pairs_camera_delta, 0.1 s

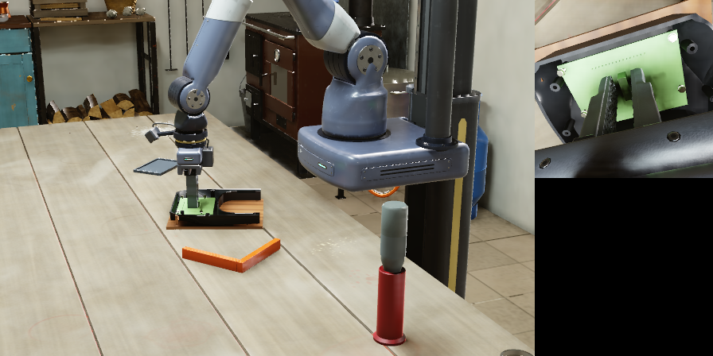R -155 47 1745, 1 95 31, 1 -31 95, 16. Base. Camera 604, -1 -95 -30

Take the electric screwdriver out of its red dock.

position x=+0 y=-4 z=-1 | base forward=+0 left=+0 turn_left=+0.0
